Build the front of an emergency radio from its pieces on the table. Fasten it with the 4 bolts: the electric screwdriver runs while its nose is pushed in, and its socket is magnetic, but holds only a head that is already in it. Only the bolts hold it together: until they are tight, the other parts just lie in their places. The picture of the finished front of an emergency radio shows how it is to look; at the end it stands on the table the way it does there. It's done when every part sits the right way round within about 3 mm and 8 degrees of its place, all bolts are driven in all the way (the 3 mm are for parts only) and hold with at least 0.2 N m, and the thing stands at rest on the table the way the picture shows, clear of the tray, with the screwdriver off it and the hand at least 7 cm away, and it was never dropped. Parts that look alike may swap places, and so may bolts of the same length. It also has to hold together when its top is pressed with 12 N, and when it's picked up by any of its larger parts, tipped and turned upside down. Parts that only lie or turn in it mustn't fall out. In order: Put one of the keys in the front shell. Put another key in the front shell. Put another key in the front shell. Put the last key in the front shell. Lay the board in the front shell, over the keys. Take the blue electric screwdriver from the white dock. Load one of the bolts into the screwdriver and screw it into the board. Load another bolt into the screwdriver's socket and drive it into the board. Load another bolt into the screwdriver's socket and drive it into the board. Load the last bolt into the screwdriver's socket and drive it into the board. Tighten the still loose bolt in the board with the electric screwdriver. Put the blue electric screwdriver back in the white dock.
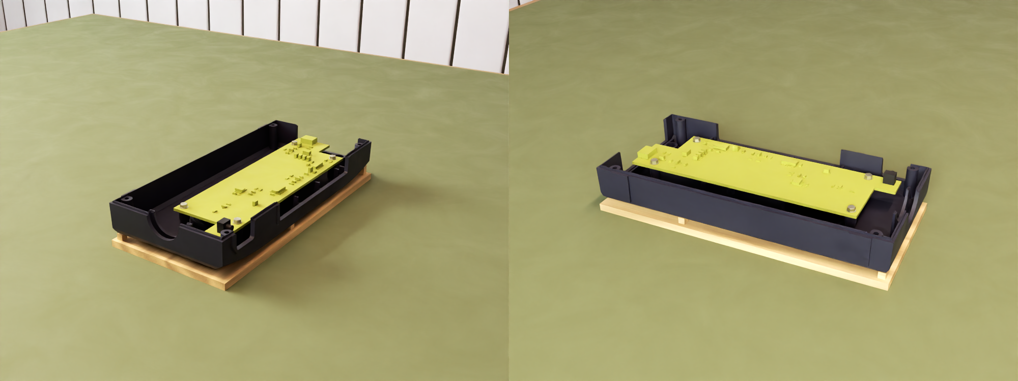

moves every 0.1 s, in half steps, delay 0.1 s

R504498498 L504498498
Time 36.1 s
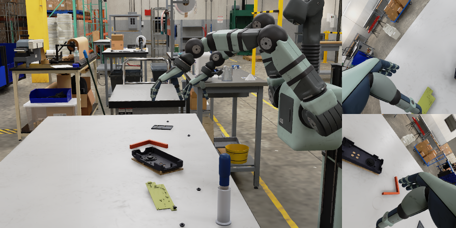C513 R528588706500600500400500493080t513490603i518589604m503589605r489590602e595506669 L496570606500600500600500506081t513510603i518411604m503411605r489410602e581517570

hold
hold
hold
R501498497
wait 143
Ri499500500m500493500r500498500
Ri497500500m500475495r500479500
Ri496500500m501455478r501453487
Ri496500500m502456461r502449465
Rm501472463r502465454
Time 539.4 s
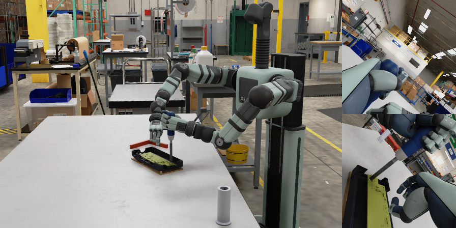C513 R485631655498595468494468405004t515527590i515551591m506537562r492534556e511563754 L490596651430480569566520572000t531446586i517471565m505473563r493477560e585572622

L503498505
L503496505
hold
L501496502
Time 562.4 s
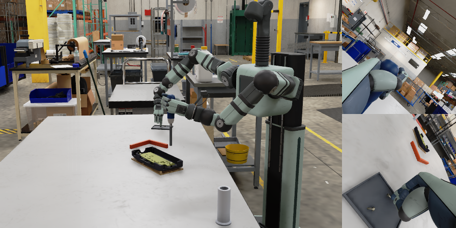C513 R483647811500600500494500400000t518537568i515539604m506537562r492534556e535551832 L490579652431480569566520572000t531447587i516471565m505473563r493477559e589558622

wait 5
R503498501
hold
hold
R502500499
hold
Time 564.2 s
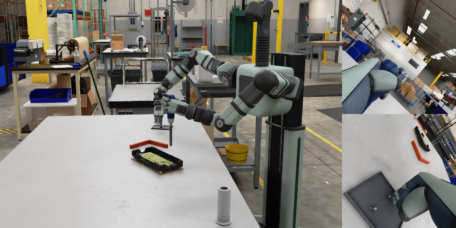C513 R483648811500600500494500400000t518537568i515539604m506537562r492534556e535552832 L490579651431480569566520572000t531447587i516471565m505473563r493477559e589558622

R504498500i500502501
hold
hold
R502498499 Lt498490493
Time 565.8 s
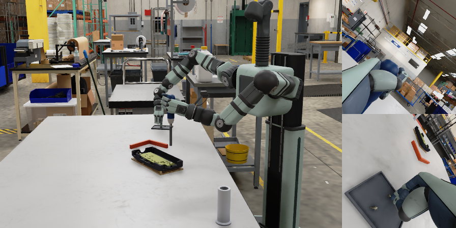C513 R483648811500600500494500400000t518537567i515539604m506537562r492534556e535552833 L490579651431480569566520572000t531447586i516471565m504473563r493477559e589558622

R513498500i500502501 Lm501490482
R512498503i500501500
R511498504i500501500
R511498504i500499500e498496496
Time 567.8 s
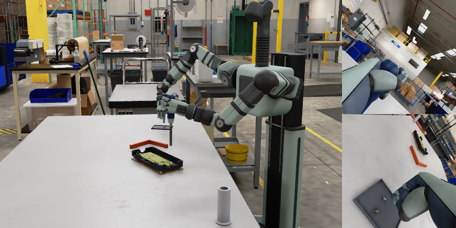C513 R487641813500600500494500400000t518537568i515540604m506537562r492534556e537543830 L490579651431480569566520572000t531447586i516471565m505473563r493477559e589558622

hold
hold
hold
hold
hold
hold
hold
Li501493477
Lr498487481
hold
hold
Lm500490482
hold
hold
hold
hold
hold
Lr499487481
hold
hold
Li500493477
hold
hold
hold
hold
hold
hold
hold
Lr500487481
hold
hold
hold
hold
Lr499487481
hold
hold
hold
hold
Lr498487481
hold
hold
hold
hold
Li501493477
hold
hold
hold
hold
Lr499487481
hold
hold
hold
hold
hold
hold
hold
hold
hold
Li500493477
hold
hold
hold
hold
hold
hold
hold
hold
hold
Lr500487481
hold
hold
hold
hold
Lr499487480
hold
hold
hold
hold
Lr498487481
hold
hold
Li501493477
hold
hold
hold
hold
hold
Lm501491481
hold
hold
Lr499487481
hold
hold
hold
Lm500491481
hold
Li500493477
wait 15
Lr500486481
Lm500490482
hold
Rt500500505i499507502 Lt498490494
Rt499495521i498523504 Lr499487481
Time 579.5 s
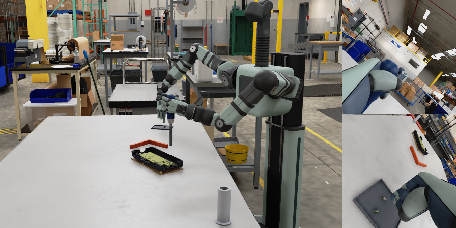C513 R487641813500600500494500400000t518537568i515539604m506537562r492534556e537543830 L490579651431480569566520572000t531447586i516471565m505473563r493477559e589558622

Rt497477535i498537503
Rt496458531i499538500
Rt496457517i499533496 Lr498487481
Ri500519496
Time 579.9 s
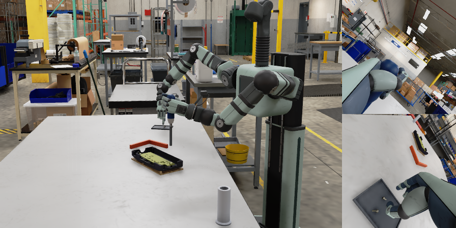C513 R487641813500600500494500400033t514511604i513576607m506537563r492534556e537543830 L490579651431480569566520572000t531447587i516471565m505473563r493477559e589558622

Rt499487498
hold
hold
Rt500499500
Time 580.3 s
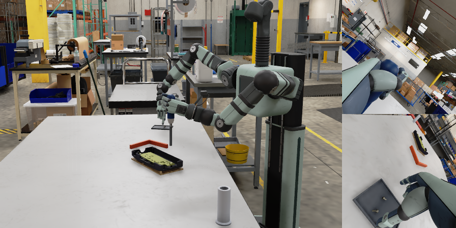C513 R487641813500600500494500400060t513490603i513589604m506537563r492534556e537543830 L490579651431480569566520572000t531447587i516471565m505473563r493477559e589558622

Rt500499500 Li501493477
Rt500501501
R503498501500504500500t500509500i500497501
R503498501500508500500t500511497i500493502e496498495
R504498500500514500500t500512493i500490498
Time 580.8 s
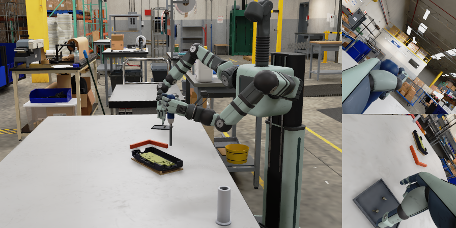C513 R487641813500600500493500400058t513492604i513589604m506537562r492534556e537543830 L490579651431480569566520572000t531447587i517471565m505473563r493477559e589558622

R504498500500522500500t500510489i500489493e500490496
R504498498500530500500t500510489i500490488e501488493
R504498500500536500500t500510493i500491489e499484489 Lt497490493
R504498500500538500500t501511496i501491493e497484486
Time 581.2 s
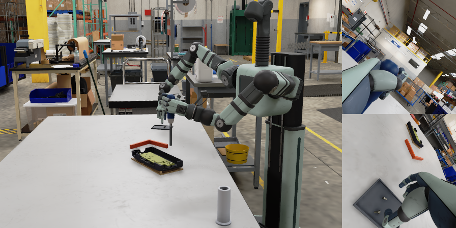C513 R488641813501600500477500403036t513507594i513574599m506537562r492534556e537541829 L490579651431480569566520572000t531447587i517471565m505473563r493477559e589558622

R504498500501538502500t501510499i501490497e493482481
R504500500500540500500t501510499i501490499e489484477 Lt497490493
R503498501498538501500t501509500i501490500e485484474
R504500500500538500500t501506500i501495500e482486473
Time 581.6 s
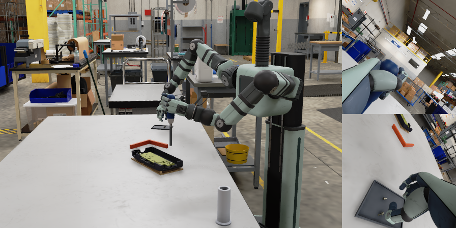C513 R488641813501600500450501413018t514519591i514563592m506537563r492534556e536537825 L490579651431480569566520572000t531446586i517471565m505473563r493477559e589558622

R504500498501538502500i500495500e482486469 Lt497490494i500493477
R504498498501538502500t500501500i500498500e482488467
R504498498500538500500t499494499i500496499m500500499r500500499 Lr499486481
R504498500500538500500t499495499i500496499m500500498r500500498
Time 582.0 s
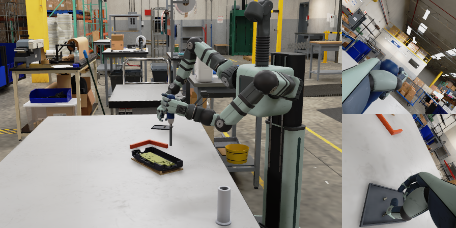C513 R488641813500600500428500431008t515525591i514556592m506537562r492534556e532534818 L490579651431480569566520572000t531446586i516471565m505473563r493477559e589558622

R504498500500538500500t500497499i501496499m500500497
R504498500501538502500r500500498
R503500501501538502500
R503500501500538500500
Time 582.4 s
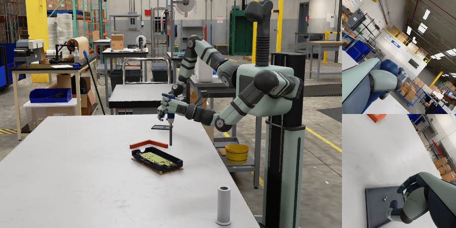C513 R489641813500600500411500455011t514521590i515552591m506537560r492534554e533531816 L491579651431480569566520572000t531446586i516471565m505473563r493477559e589558622

R504498498500538500500
R504498498501538502500r500501499
R504500500501538502500
R504500500499538503500
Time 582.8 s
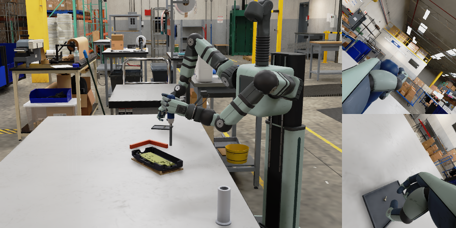C513 R489642813500600500402500482010t514521590i515551591m506537559r492534553e533528813 L490579651431480569566520572000t531446586i516471565m505473563r493477559e589558622

R504498500499540503500
R504498500501538502500 Lt498490494
R504498500501538502500
R502500499501538502500
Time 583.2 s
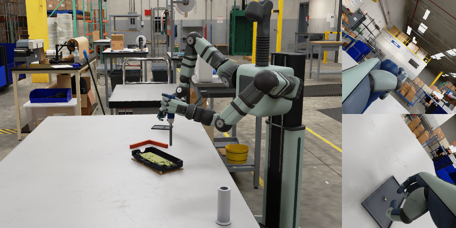C513 R489642813498600500401498511010t514521590i515551591m506537559r492535552e531527808 L491579651431480569566520572000t531446586i516471565m505473563r493477559e589558622

R502500499501538502500
R504500500501538502500
R504498500502540504500
R503498501502540504500
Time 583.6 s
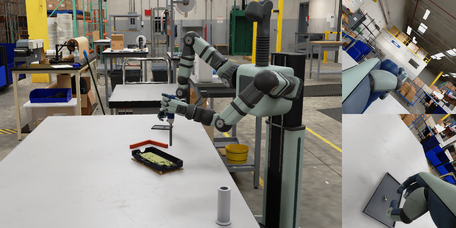C513 R489642813497600502408497538010t514521590i515551591m506537559r492535552e527526799 L490579651431480569566520572000t531447587i516471565m505473563r493477559e589558622

R502498499502540504500
R503500501501540502500
R504500500501540502500
R504500500501538502500 Li501493477
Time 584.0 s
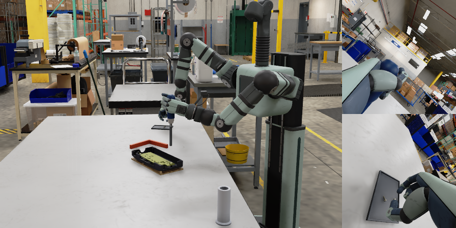C513 R489642813496600504423495563010t514521590i515551591m506537559r492535552e522528786 L490579651431480569566520572000t531447587i516471565m505473563r493477559e589558622

R503500501502538504500
R503500501502540504500
R502500499503540501500
R502500499503536501500
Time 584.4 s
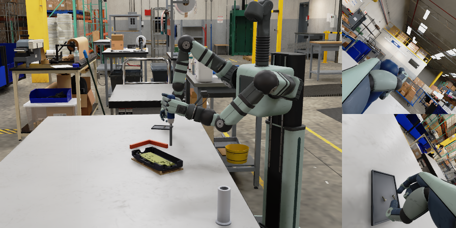C513 R490642813496600506444492583010t514521590i515551591m506537559r492535552e520530776 L491579651431480569566520572000t531447587i517471565m505473563r493477559e589558622

R504500500503532501500
R503498501500526500500
R500498500500518500500
hold
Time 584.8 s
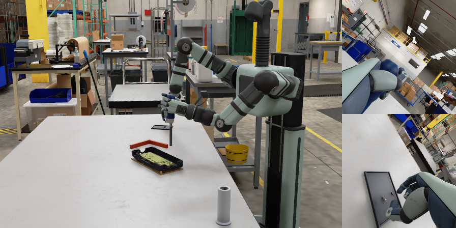C513 R490642813497600508466491594010t514521590i515551591m506537559r492535552e519533772 L491579651431480569566520572000t531447587i517471565m505473563r493477559e589558622

R503500501500502500500
hold
Lt497490493
hold
hold
hold
Li500493477
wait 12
R502500499t500502500i500499500m500500499
R500506500500502500500t500503500i500498499m500500498r500500499
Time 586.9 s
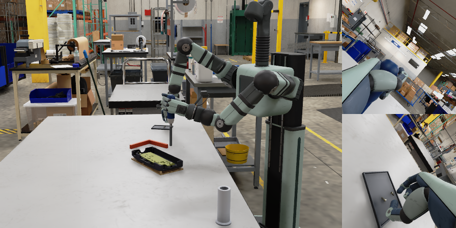C513 R490642813497600509469491595010t514521590i515551591m506537559r492535552e518533772 L491579651431480569566520572000t531446586i516471565m505473563r493477559e589558622

R498514501i500498499m500500497r500500498
R497522499500504500500t500503499
R496526497498504501500i500499500m500500497r500500498
R496528497498504501500t500502501i499503502m499500505r500499505
